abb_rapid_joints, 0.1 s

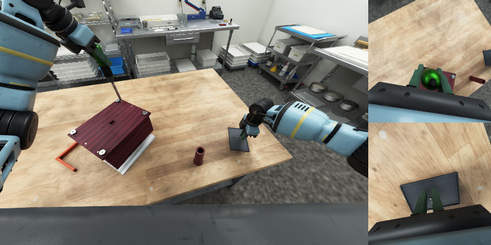R joints 89 47 -84 82 -105 77 135, 539 -324 788, -1 0 -100, -99 16 1, 13. L joints 98 30 -29 77 58 -110 -3, 641 288 1146, 38 -21 -90, -50 -87 -1, 32. Torso joints 439. Base. Camera 173 -1 1346, 64 -1 -77, -1 -100 0
T_ROB_R: MoveAbsJ [89.0,46.9,-83.9,82.0,-104.6,76.7,135.1], vmax, fine, tool0;
T_ROB_R: g_MoveTo 12.9;
T_ROB_L: MoveAbsJ [98.4,30.2,-29.4,77.3,58.2,-109.9,-3.4], vmax, fine, tool0;
T_ROB_L: g_MoveTo 32.4;
Set_torso [439.0];
Set_base [0.0,0.0,0.0];

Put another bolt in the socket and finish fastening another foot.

T_ROB_L: MoveAbsJ [98.2,30.2,-29.4,77.3,58.3,-109.8,-3.5], vmax, fine, tool0;
T_ROB_L: g_MoveTo 0.0;
Set_base [0.0,0.1,0.0];
